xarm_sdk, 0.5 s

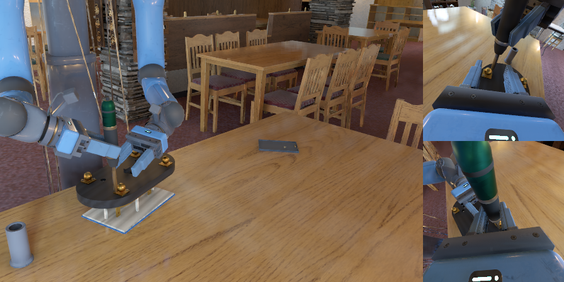R 522 -112 220, 11 88 -46, 99 -14 -4, 29. L 504 -74 157, 45 -83 -32, -86 -50 8, 50. Base. Camera 1291 -403 573, -74 55 -38, 58 81 3
right.set_servo_cartesian([521.9, -112.3, 220.4, -175.5, -62.6, 78.0])
right.set_gripper_position(267)
left.set_servo_cartesian([503.6, -73.5, 157.3, 165.3, -71.0, -46.0])
left.set_gripper_position(452)
base.move(0.0, 0.0, 0.0)

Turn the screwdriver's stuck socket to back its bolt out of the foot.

right.set_servo_cartesian([520.8, -111.0, 218.8, -175.9, -61.4, 78.3])
right.set_gripper_position(181)
left.set_servo_cartesian([503.3, -73.3, 157.5, 165.3, -70.9, -45.9])
